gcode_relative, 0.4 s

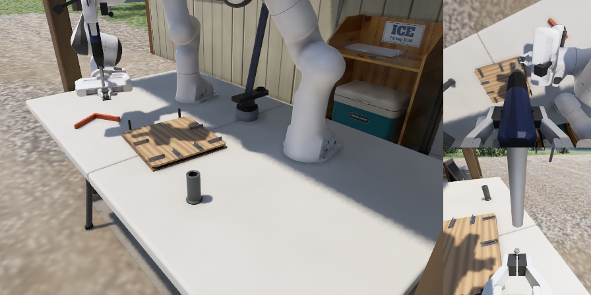R 542 -184 173, 34 90 -28, 93 -36 0, 2. L 550 -162 407, 0 0 -100, -37 -93 0, 33. Camera 945 967 587, -56 -67 -48, -77 64 0

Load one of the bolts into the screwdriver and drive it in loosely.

T1 G91 G1 X3.8 Y7.5 Z-0.9 A1.3 B-0.4 C-0.4 S0.2
T2 G91 G1 X0.2 Y0.1 Z0.0 A0.0 B0.0 C0.0 S0.0
